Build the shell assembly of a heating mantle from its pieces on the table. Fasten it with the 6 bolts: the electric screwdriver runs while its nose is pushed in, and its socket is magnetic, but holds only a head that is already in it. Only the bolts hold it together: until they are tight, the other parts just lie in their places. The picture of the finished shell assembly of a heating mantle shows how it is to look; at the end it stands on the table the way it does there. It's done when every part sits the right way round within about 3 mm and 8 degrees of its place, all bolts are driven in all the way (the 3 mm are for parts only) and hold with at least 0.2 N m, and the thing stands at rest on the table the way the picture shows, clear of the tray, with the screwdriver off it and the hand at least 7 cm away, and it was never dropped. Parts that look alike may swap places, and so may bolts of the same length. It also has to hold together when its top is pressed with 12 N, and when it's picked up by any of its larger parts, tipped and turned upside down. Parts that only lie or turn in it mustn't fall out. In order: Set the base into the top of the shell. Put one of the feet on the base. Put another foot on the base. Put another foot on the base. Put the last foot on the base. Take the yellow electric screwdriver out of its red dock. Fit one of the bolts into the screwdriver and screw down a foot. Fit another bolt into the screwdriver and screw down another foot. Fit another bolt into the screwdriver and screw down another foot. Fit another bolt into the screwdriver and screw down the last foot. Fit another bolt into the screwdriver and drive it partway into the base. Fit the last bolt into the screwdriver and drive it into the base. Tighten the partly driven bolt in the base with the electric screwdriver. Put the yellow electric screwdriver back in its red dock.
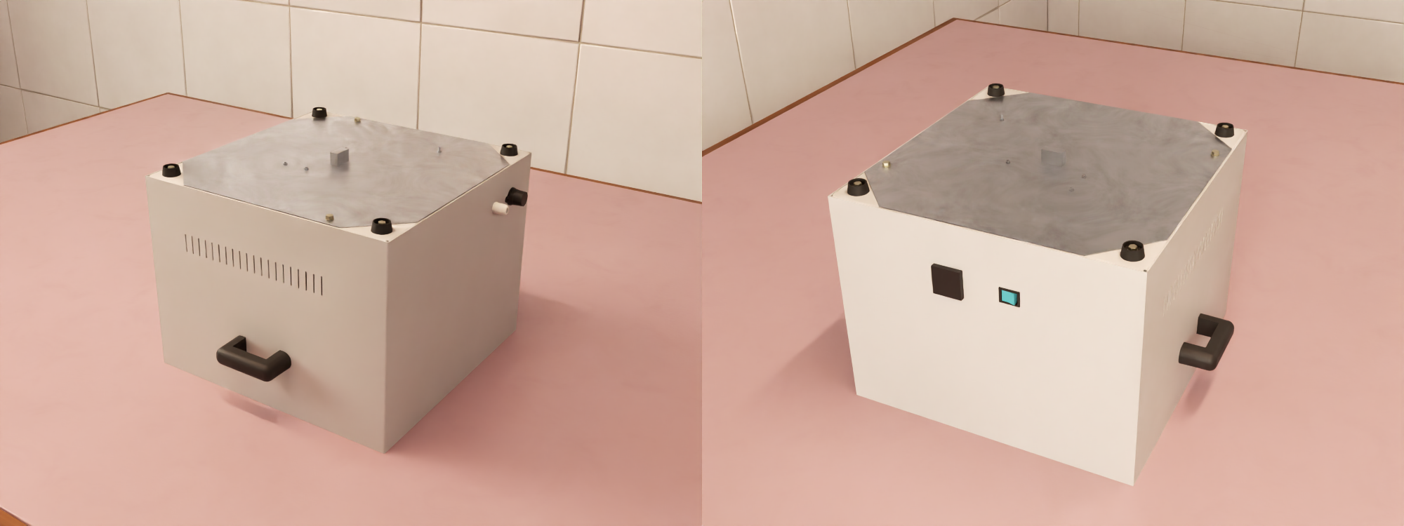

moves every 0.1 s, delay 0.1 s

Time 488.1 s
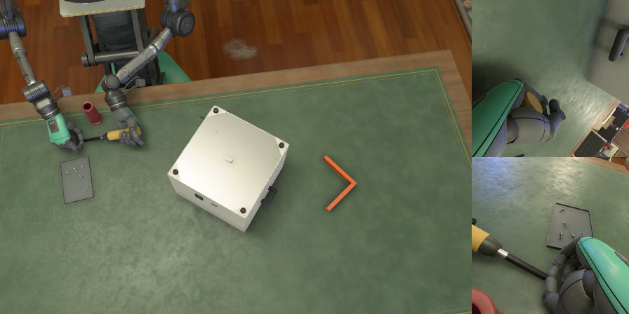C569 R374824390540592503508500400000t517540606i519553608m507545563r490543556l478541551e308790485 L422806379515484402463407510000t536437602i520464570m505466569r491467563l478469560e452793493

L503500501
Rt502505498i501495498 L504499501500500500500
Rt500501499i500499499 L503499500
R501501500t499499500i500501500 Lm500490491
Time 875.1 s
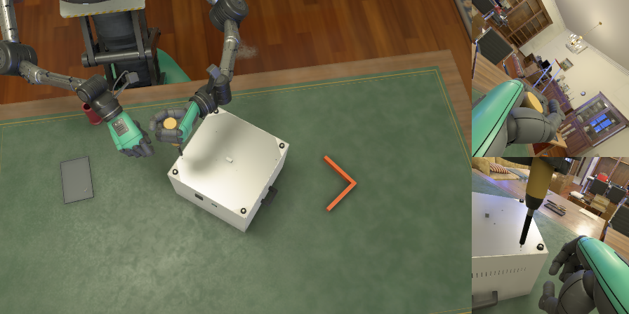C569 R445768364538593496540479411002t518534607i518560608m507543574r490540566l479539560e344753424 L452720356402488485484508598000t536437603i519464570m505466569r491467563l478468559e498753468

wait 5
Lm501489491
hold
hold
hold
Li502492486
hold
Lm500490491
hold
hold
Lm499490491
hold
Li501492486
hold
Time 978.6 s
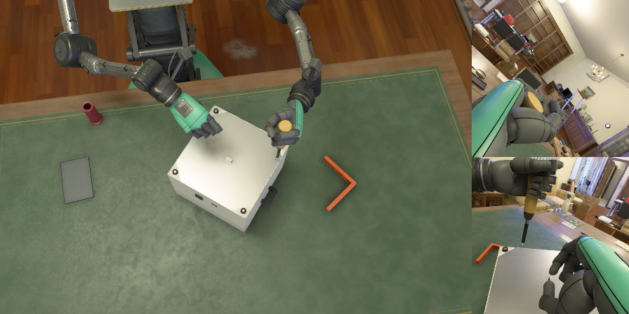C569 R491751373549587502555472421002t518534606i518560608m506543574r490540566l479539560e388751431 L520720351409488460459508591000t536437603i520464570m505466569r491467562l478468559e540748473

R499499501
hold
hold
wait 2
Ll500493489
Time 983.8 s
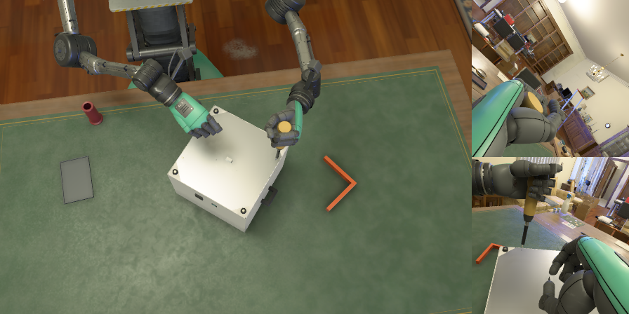C569 R491751373549587502555472421002t518534606i518560608m506543574r490540566l479539560e387751431 L520720351409488460459508591000t536437603i520464570m505466569r491467562l478468559e540748473

hold
Ll501492490
hold
hold
hold
Ll500492490
Lm500489492
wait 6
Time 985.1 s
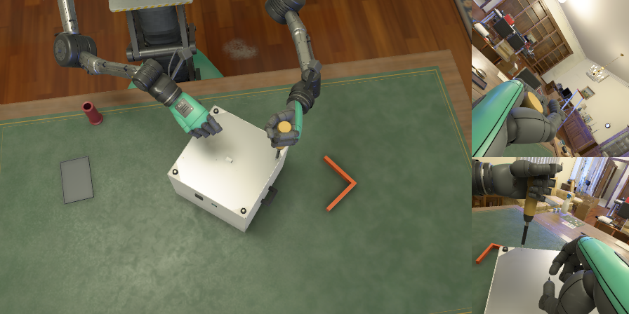C569 R491751373549587502555472421002t518534606i518560608m506543574r490540566l479539560e387751431 L520720351409488460459508591000t536437602i520464570m505466569r491467562l478468559e540748473

Li501492487m500490491
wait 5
Ll500492491
Li501492486
hold
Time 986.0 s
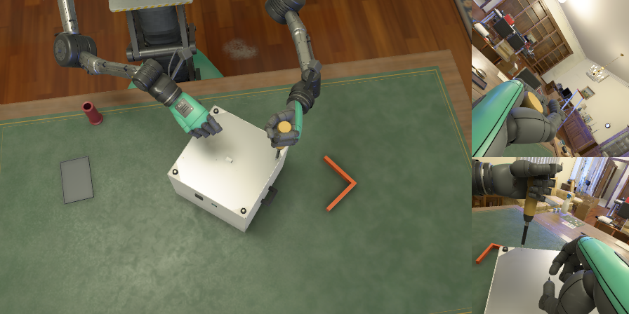C569 R491751373549587502555472421002t518534606i518560608m506543574r490540566l479539560e387751431 L520720351409488460459508591000t536437602i520464570m505465569r491467562l478468559e540748473

Lr499490495l500493490
hold
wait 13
Ll501493489
hold
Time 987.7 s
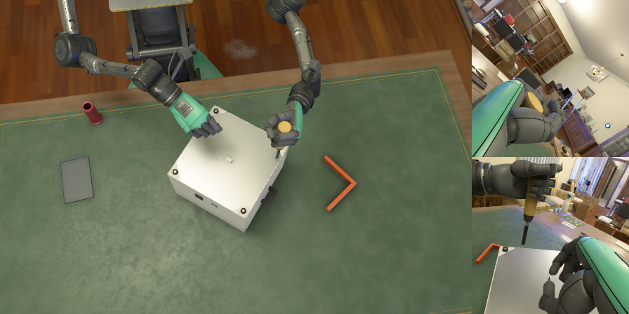C569 R491751373549587502555472421002t518534606i518560608m506543574r490540566l479539560e387751431 L520720351409488460459508591000t536437602i520464570m505465569r491467562l478468559e540748473

hold
hold
hold
hold
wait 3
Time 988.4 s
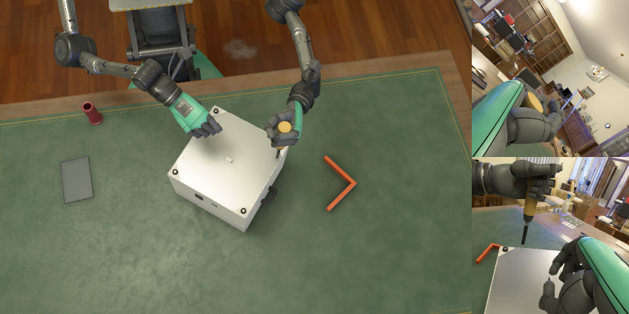C569 R491751373549587502555472421002t518534606i518560608m506543574r490540566l479539560e387751431 L520720351409488460459508591000t536437602i520464570m506466569r491467562l478468559e540748473

hold
hold
Ll501492490
hold
hold
hold
hold
Lr499490496
hold
Ll500493490
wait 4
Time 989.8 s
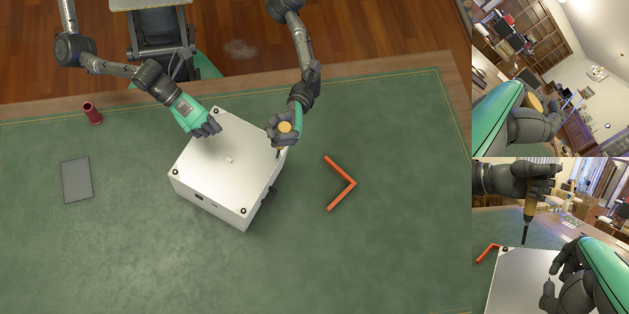C569 R491751373549587502555472421002t518534606i518560608m506543574r490540566l479539560e387751431 L520720351409488460459508591000t536437602i520464570m506466569r491467562l478468559e540748473

hold
hold
hold
Ll500492491
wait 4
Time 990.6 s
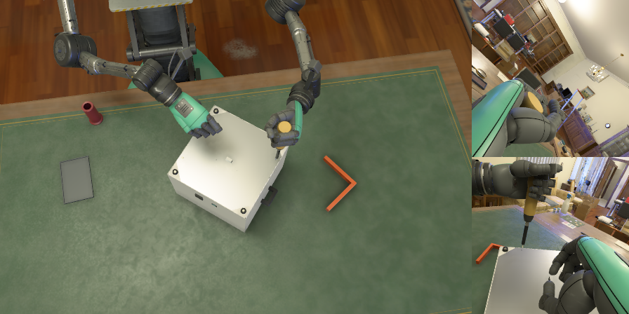C569 R491751373549587502555472421002t518534606i518560608m506543574r490540566l479539560e387751431 L520720351409488460459508591000t536437602i520464570m506465569r491467562l478468559e540748473

hold
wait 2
Ll501493490
L499500501
L499501501
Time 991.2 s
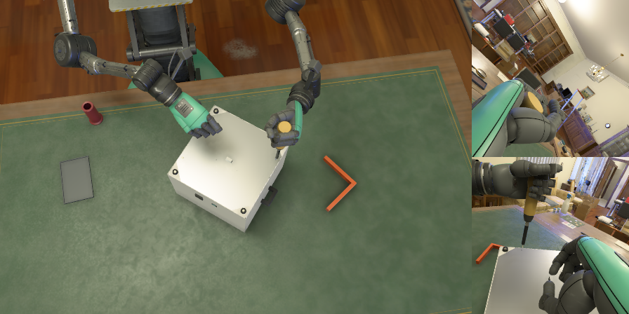C569 R491751373549587502555472421002t518534606i518560608m506543574r490540566l479539560e387751431 L519720351409488460459508591000t536437602i520464570m506465569r491467562l478468559e540748473

L499502501
L499502501
L499502501
L500501501i502493485l500493490
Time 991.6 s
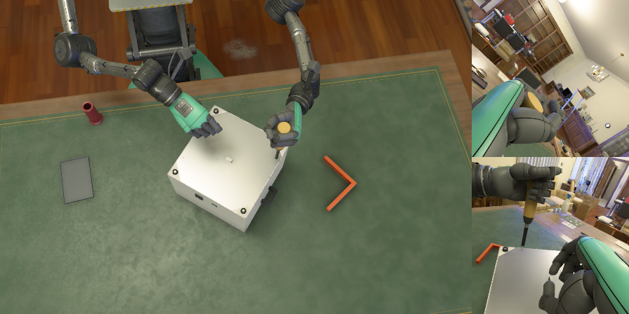C569 R491751373549587502555472421002t518534606i518560608m506543574r490540566l479539560e387751431 L519722351409488460459508591000t536437602i520464570m506466569r491467562l478468559e540749474

L499501501
L499501501
L499501501
L500501501
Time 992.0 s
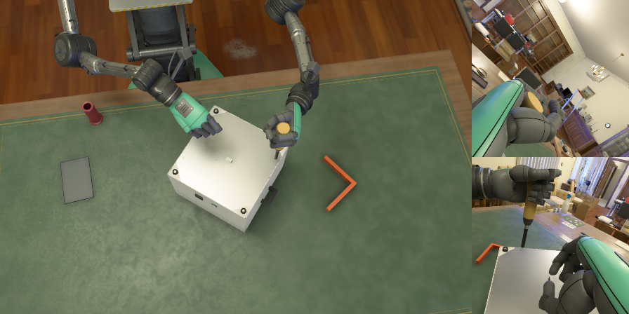C569 R491751373549587502555472421002t518534606i518560608m506543574r490540566l479539560e387751431 L519722351409488460459508591000t536437603i520464570m506466569r491467562l478468559e540749474

hold
L500500501
L500500501i501492486
L499501501r500490495
L499502500l501493489
L500499500
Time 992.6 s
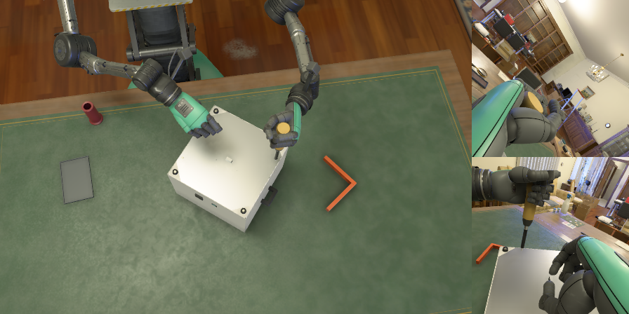C569 R491751373549587502555472421002t518534606i518560608m506543574r490540566l479539560e387751431 L519723352409488460459508591000t536437603i520464570m506466569r491467562l478468559e539750474

hold
hold
hold
hold
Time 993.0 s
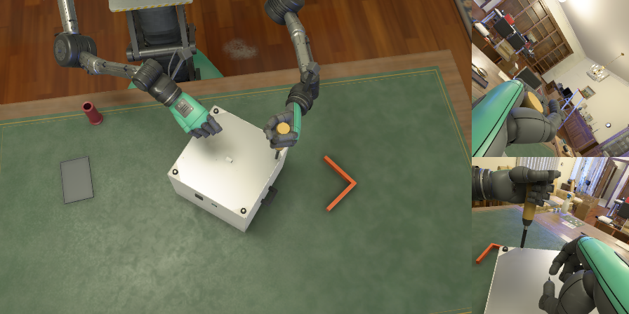C569 R491751373549587502555472421002t518534606i518560608m506543574r490540566l479539560e387751431 L519723351409488460459508591000t536437603i520464570m506466569r491467562l478468559e540750474

hold
Lr499490496
Ll500492490
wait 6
Li500492486
Lr499490496
hold
hold
hold
Li501492486
L500497500
Ll501492491
L500497500
hold
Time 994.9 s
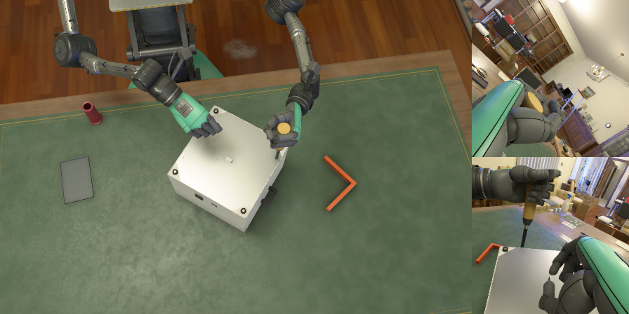C569 R491751373549587502555472421002t518534606i518560608m506543574r490540566l479539560e387751431 L519723351409488460459508591000t536437603i519464570m506466569r491467562l478468559e539750474

L500499501
L500501501l500493490
L499501501
L499501501
hold
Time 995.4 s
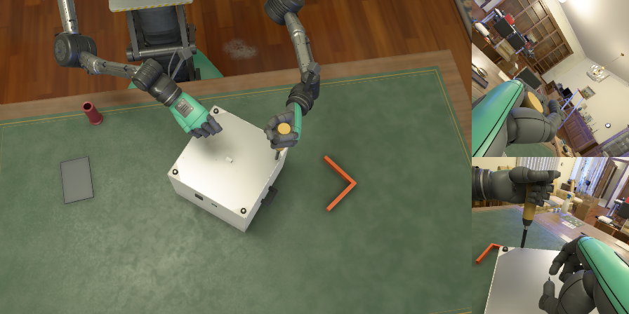C569 R491751373549587502555472421002t518534606i518560608m506543574r490540566l479539560e387751431 L519723351409488460459508591000t536437603i519464570m506466569r491467562l478468559e539750474

L500501501
hold
L499501501i502492486
L500500501
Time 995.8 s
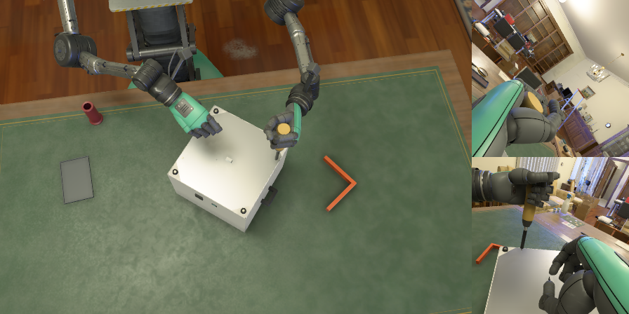C569 R491751373549587502555472421002t518534606i518560608m506543574r490540566l479539560e387751431 L519724351409488460459508591000t536437603i519464570m506466569r491467562l478468559e539750474

L500501501
hold
L500501501
L500501500
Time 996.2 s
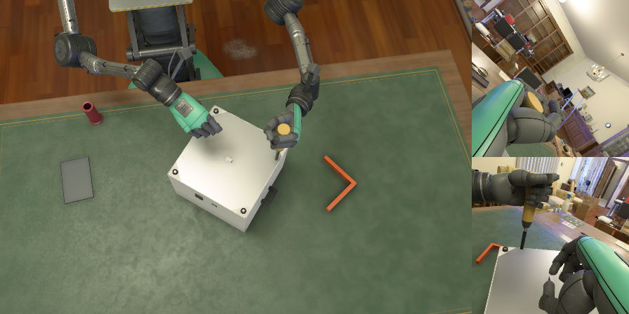C569 R491751373549587502555472421002t518534606i518560608m506543574r490540566l479539560e387751431 L519725352409488460459508591000t536437603i520464570m506466569r491467562l478468559e539751474

L499501500
L499502500
hold
L500499500i501492486
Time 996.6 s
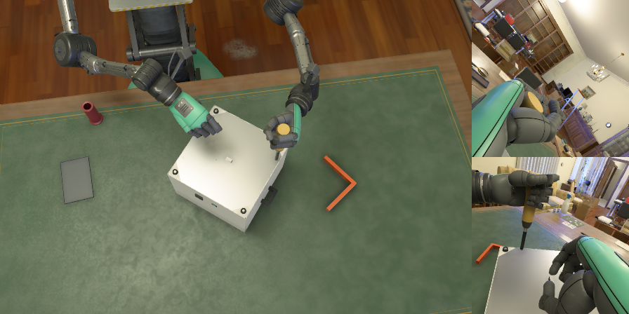C569 R491751373549587502555472421002t518534606i518560608m506543574r490540566l479539560e387751431 L519725352409489460459508591000t536437603i520464570m506466569r491467562l478468559e539751474

hold
hold
hold
hold
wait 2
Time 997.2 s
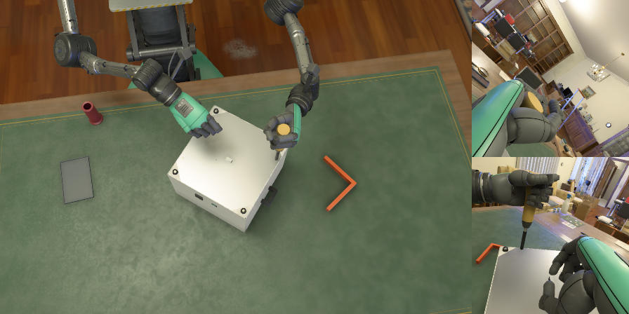C569 R491751373549587502555472421002t518534606i518560608m506543574r490540566l479539560e387751431 L519725351409489460459508591000t536437603i520464570m505465569r491467562l478468559e539751474

hold
hold
Lm499489492
hold
hold
hold
Lm500490491
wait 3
L500500501l501493489
L499501500r499490495
L499502500
L498503500
Li500492486
hold
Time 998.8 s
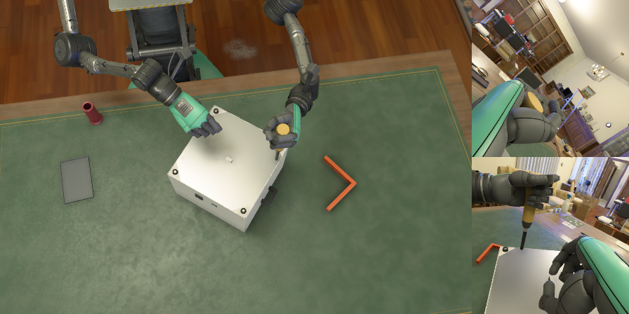C569 R491751373549587502555472421002t518534606i518560608m506543574r490540566l479539560e387751431 L519725352409489460459509591000t536437603i520464570m505466569r491467562l478468559e539751474

hold
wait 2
Li501492486
L500503500l500492490
L500505500
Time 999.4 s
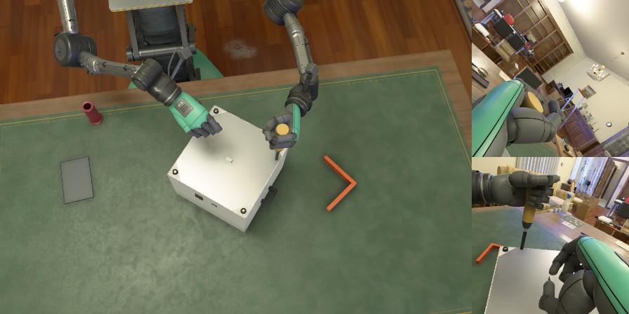C569 R491751373549587502555472421002t518534606i518560608m506543574r490540566l479539560e387751431 L519725352409489460460509591000t536437603i519464570m505466569r491467562l478468559e539751474

hold
L500505499
L500505499
hold
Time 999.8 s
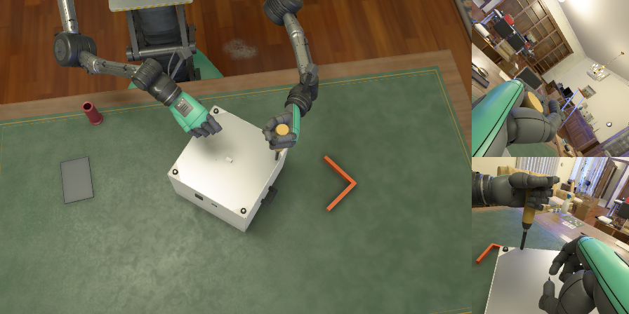C569 R491751373549587502555472421002t518534606i518560608m506543574r490540566l479539560e387751431 L519726352409490460460509591000t536437603i520464570m505466569r491467562l478468559e539751474

hold
hold
hold
hold
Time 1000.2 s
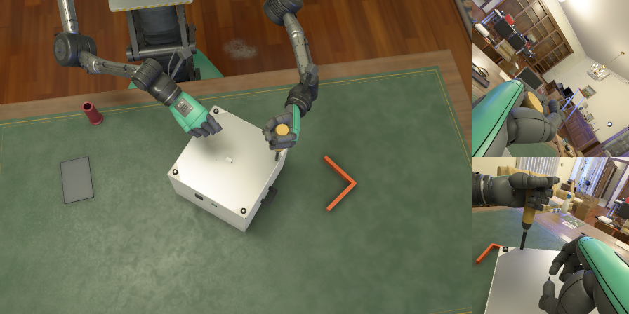C569 R491751373549587502555472421002t518534606i518560608m506543574r490540566l479539560e387751431 L519726352409490460460509591000t536437603i520464570m505466569r491467562l478468559e539751474

hold
Lm500490491
hold
Li502492486
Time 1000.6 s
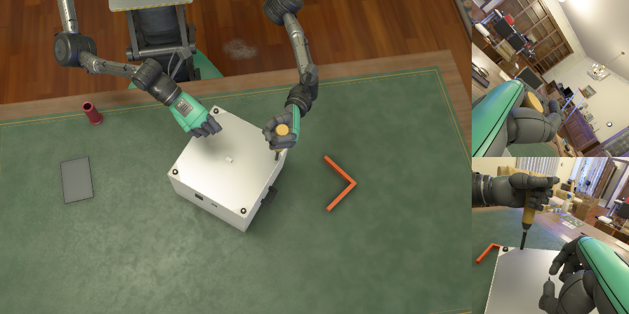C569 R491751373549587502555472421002t518534606i518560608m506543574r490540566l479539560e387751431 L519726352409490460459509591000t536437603i520464570m505466569r491467562l478468559e539751474

hold
hold
Lr500490496
hold
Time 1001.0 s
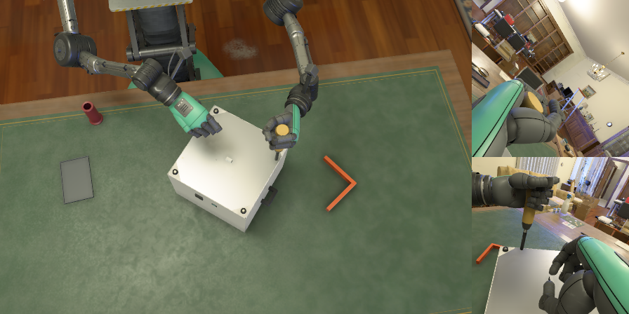C569 R491751373549587502555472421002t518534606i518560608m506543574r490540566l479539560e387751431 L519726352409490460459509591000t536437603i520464570m506466569r491467562l478468559e539751474

hold
L499504500r499490496
Li501492486
L500504499
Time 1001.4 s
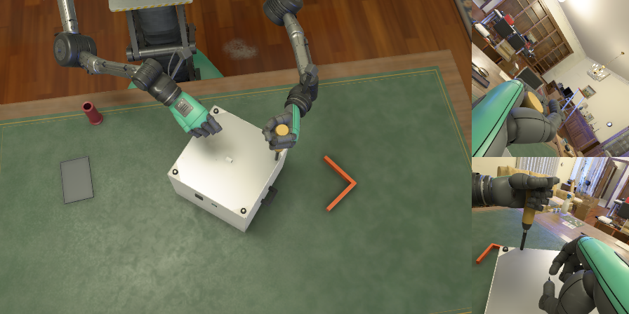C569 R491751373549587502555472421002t518534606i518560608m506543574r490540566l479539560e387751431 L519726352409490460460509591000t536437603i520464570m506466569r491467562l478468559e539751474

L500504499
hold
hold
hold
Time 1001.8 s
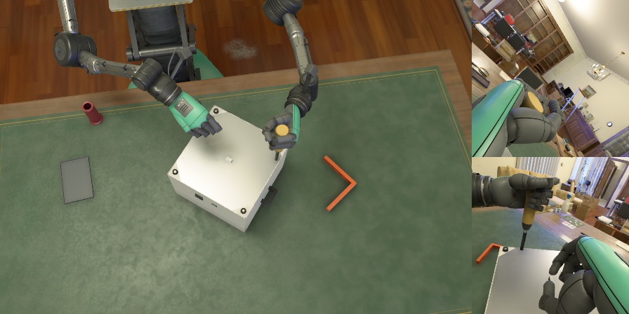C569 R491751373549587502555472421002t518534606i518560608m506543574r490540566l479539560e387751431 L519726352409490460459509591000t536437602i520464570m506466569r491467562l478468559e539751474

L500504500
hold
L500504499
L500504499
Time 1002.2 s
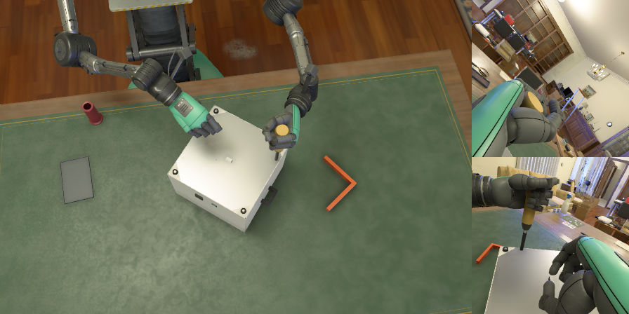C569 R491751373549587502555472421002t518534606i518560608m506543574r490540566l479539560e387751431 L519726352409490460459509591000t536437602i520464570m506466569r491467562l478468559e539752474

hold
hold
L499505500i500492486
hold
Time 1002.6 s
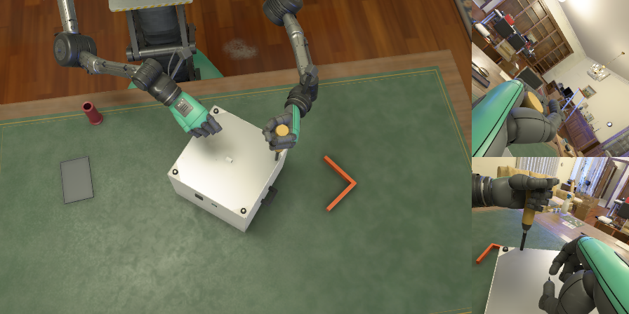C569 R491751373549587502555472421002t518534606i518560608m506543574r490540566l479539560e387751431 L519727352409490460459509591000t536437602i520464570m506466569r491467562l478468559e539752474

L500504499
hold
hold
hold
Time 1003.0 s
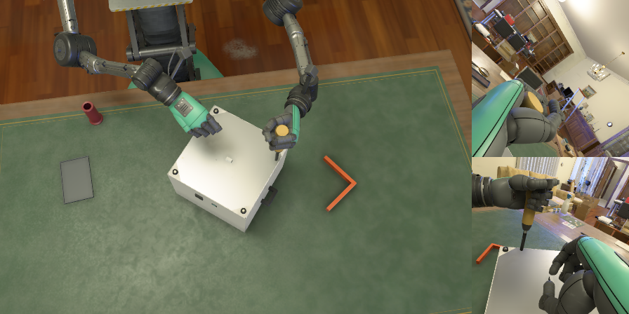C569 R491751373549587502555472421002t518534606i518560608m506543574r490540566l479539560e387751431 L519727352409490460459509591000t536437602i519464570m506465570r491467562l478468559e539752474

Li501493485l500493490
hold
Lr499490495
hold
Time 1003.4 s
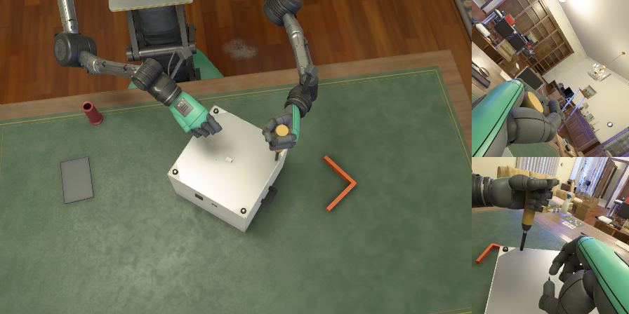C569 R491751373549587502555472421002t518534606i518560608m506543574r490540566l479539560e387751431 L519727352409490460459509591000t536437602i520464570m506465569r491467562l478468559e539752474

hold
hold
hold
L500503500
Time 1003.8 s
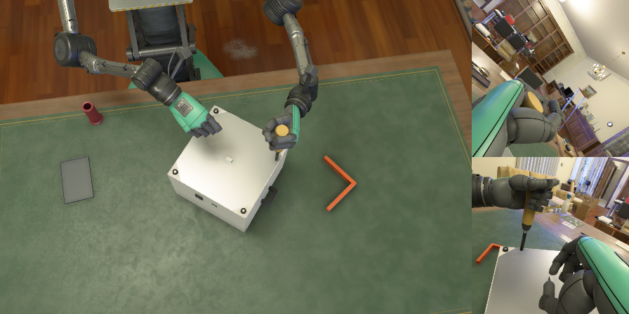C569 R491751373549587502555472421002t518534606i518560608m506543574r490540566l479539560e387751431 L519727352409490460459509591000t536437602i520464570m506465569r491467562l478468559e539752474

L500501500
L501499499
L501498500
L501496500
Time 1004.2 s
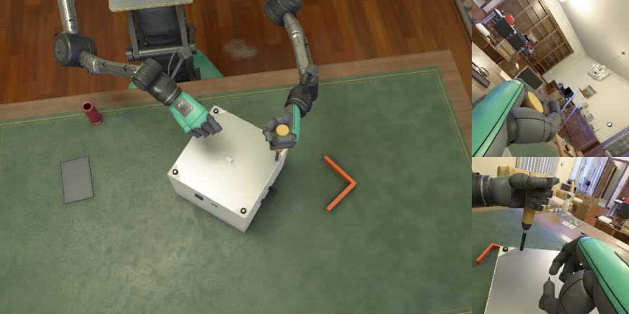C569 R491751373549587502555472421002t518534606i518560608m506543574r490540566l479539560e387751431 L519726351409490460459508591000t536437602i520464570m506466569r491467562l478468559e539751474

L501494500
L500490500
L500486502
L499487502
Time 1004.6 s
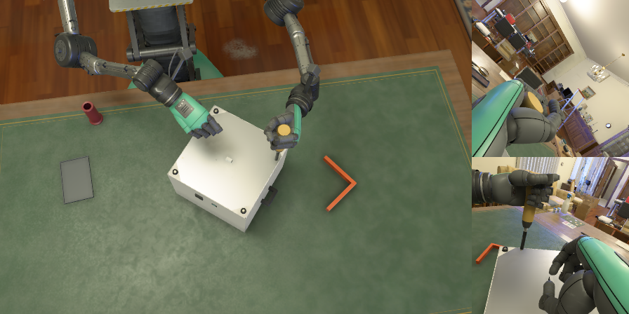C569 R491751373549587502555472421002t518534606i518560608m506543574r490540566l479539560e387751431 L519723351409488460459508591000t536437602i520464570m505466569r491467562l478468559e539750474

L499492501
L500495500l501493489
Li502492486
hold
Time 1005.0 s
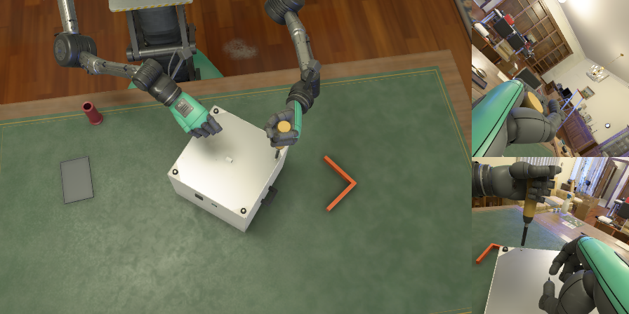C569 R491751373549587502555472421002t518534606i518560608m506543574r490540566l479539560e387751431 L519721351409488460459508591000t536437602i520464570m505466569r491467562l478468559e540749474

hold
hold
hold
hold
hold
Li501492486l501492490
hold
hold
hold
hold
Ll500492490
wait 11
Li501492486
hold
hold
hold
hold
hold
Ll500493491
hold
hold
hold
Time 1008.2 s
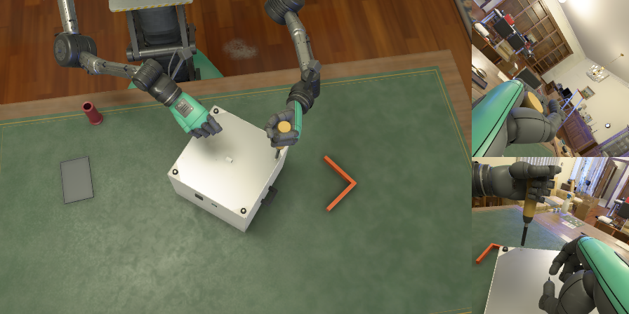C569 R491751373549587502555472421002t518534606i518560608m506543574r490540566l479539560e387751431 L519721351409488460459508591000t536437602i519464570m505465569r491467562l478468559e540749474

hold
hold
hold
hold
Ll500493490
Lm499489492
hold
hold
hold
Lm500490491
hold
hold
Li500492485l501493490
hold
hold
hold
Lm500490491
Li501492485
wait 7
Ll501493489
hold
Li502492486
hold
hold
Le495506498
hold
